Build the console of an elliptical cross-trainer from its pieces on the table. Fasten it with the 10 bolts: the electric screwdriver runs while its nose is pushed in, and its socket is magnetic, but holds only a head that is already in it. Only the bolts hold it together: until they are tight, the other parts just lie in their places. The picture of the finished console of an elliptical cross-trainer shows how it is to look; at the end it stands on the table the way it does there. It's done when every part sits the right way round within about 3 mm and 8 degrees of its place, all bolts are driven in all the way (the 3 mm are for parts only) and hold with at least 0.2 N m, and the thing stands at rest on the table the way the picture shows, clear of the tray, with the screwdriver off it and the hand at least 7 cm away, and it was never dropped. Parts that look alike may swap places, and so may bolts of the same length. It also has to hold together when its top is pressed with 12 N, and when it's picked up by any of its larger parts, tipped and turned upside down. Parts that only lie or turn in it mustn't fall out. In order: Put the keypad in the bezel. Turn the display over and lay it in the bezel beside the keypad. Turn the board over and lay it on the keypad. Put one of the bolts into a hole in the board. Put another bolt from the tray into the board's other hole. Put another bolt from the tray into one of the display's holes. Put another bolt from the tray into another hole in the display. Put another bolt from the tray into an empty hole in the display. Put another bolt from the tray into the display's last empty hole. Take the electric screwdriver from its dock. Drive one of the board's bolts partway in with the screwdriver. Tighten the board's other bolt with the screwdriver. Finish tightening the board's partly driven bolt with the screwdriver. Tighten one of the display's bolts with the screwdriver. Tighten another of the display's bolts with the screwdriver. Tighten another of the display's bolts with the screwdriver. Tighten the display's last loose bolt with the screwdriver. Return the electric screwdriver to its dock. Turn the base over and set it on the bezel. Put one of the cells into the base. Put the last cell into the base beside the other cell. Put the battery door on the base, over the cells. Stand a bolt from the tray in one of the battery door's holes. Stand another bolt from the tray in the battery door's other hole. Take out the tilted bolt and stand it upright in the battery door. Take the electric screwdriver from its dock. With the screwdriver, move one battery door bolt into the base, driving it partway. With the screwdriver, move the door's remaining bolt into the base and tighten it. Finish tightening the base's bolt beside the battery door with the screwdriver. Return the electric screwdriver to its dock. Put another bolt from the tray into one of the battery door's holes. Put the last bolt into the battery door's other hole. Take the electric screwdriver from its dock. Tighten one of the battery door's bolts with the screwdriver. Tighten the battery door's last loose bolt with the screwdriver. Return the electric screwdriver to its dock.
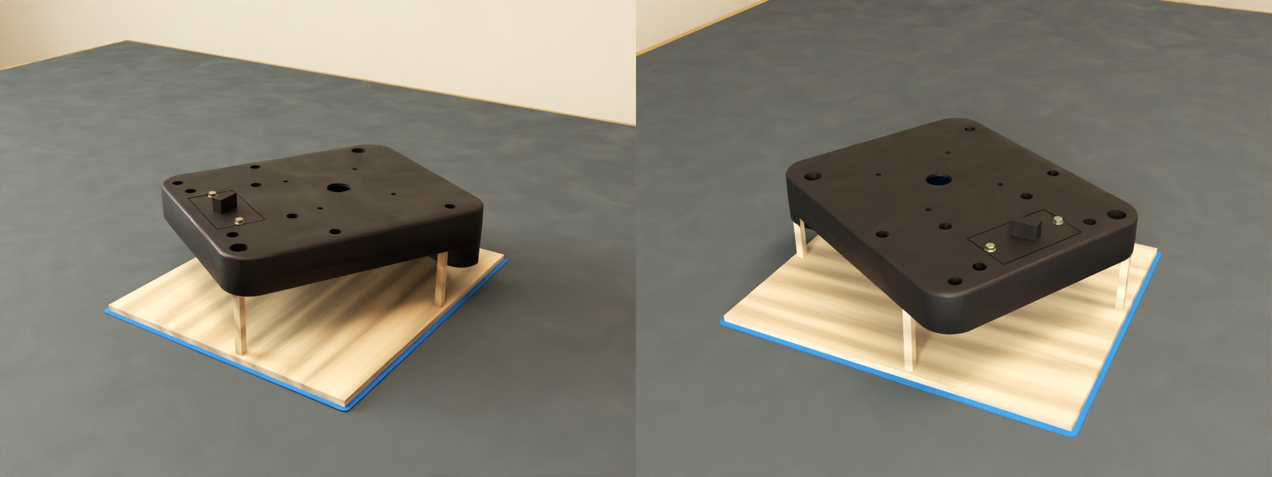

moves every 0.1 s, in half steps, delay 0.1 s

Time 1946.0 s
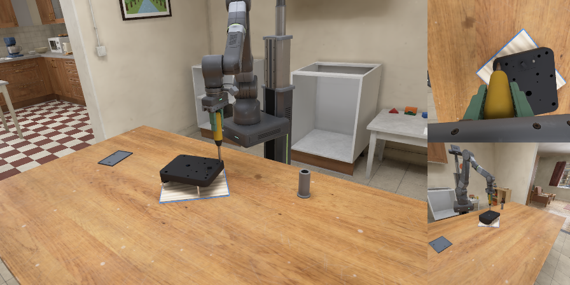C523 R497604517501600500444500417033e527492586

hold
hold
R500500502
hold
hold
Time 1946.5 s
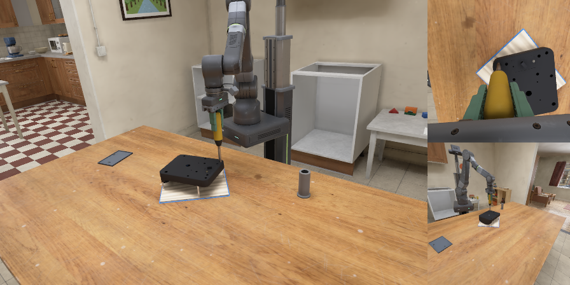C523 R497604517501600500444500417033e527492586

hold
hold
hold
hold
hold
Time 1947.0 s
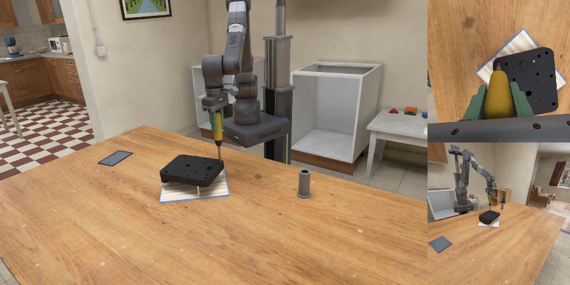C523 R497604516501600500444500417033e527492586

hold
hold
hold
hold
hold
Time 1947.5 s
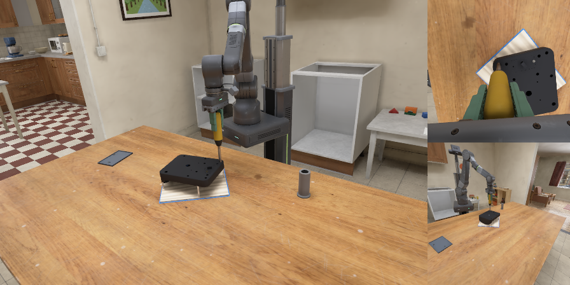C523 R497604516501600500444500417033e527492586

hold
hold
hold
hold
R500498502
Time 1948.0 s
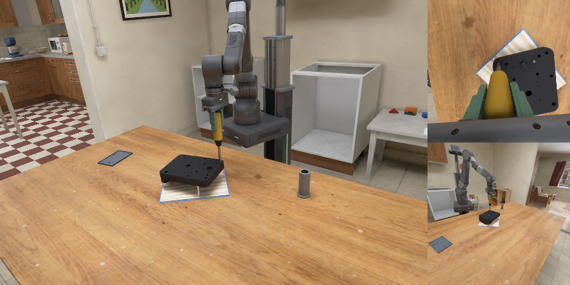C523 R497604516501600500444500417033e527492586

hold
hold
hold
hold
hold
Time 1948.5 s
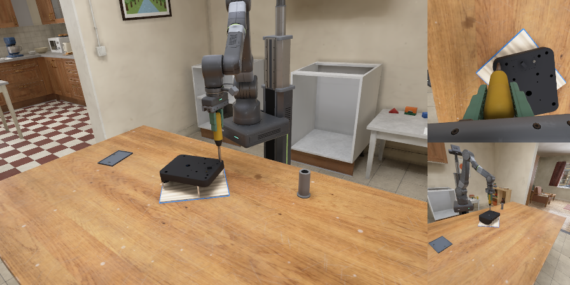C523 R497604516501600500444500417033e527492586

hold
hold
hold
hold
hold
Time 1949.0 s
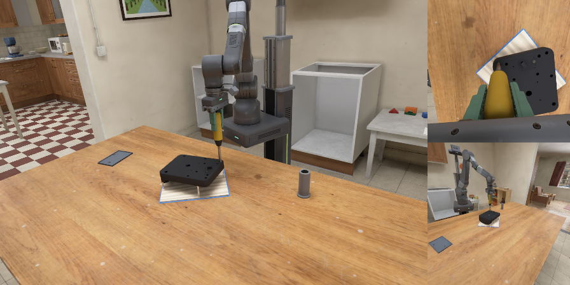C523 R497604516501600500444500417033e527492586

hold
hold
hold
hold
hold
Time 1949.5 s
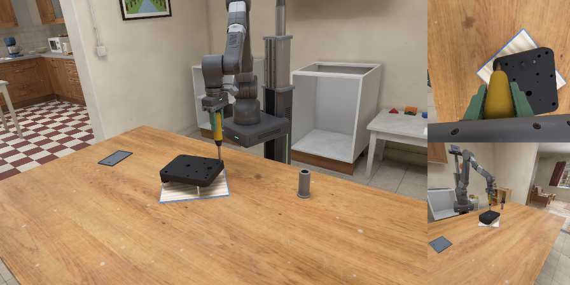C523 R497604516501600500444500417033e527492586

hold
R500500502
hold
hold
hold
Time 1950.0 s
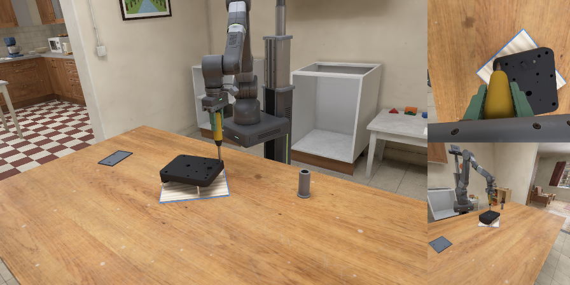C523 R497604516501600500444500417033e527492585

hold
hold
hold
hold
hold
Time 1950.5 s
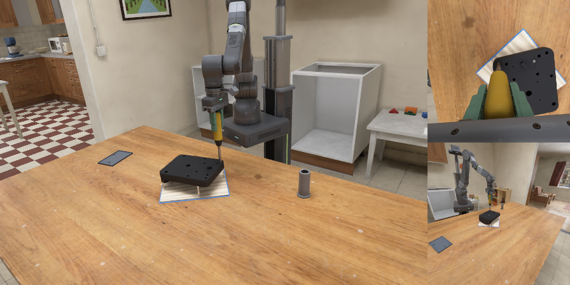C523 R497604516501600500444500417033e527492585

hold
hold
hold
hold
hold
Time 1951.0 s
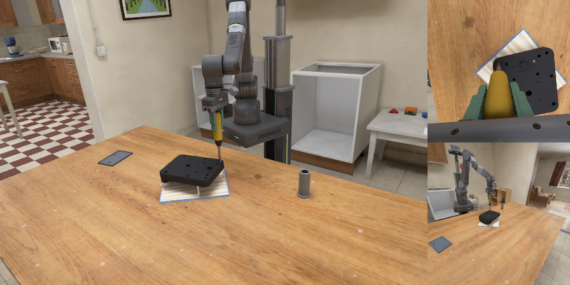C523 R497604516501600500444500417033e527492585

hold
hold
R500498502
R500494502
R500492502
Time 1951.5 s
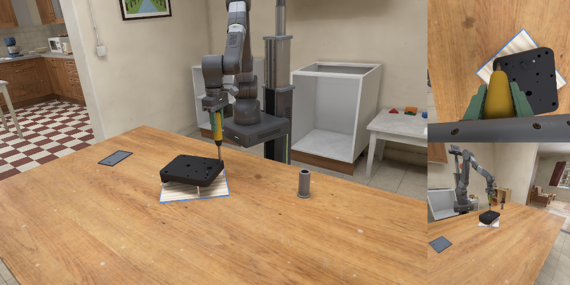C523 R497604516501600500444500417033e527492585

R500488502
hold
hold
hold
hold
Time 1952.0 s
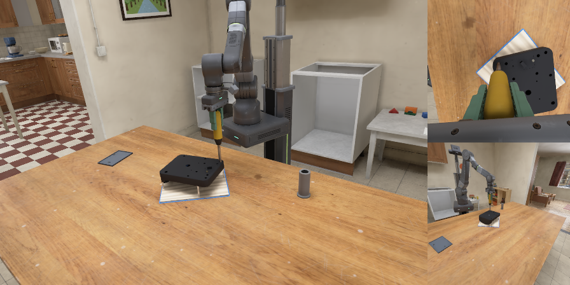C523 R497603516501600500444500417033e527492586

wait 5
R502496500
hold
R502496500
hold
hold
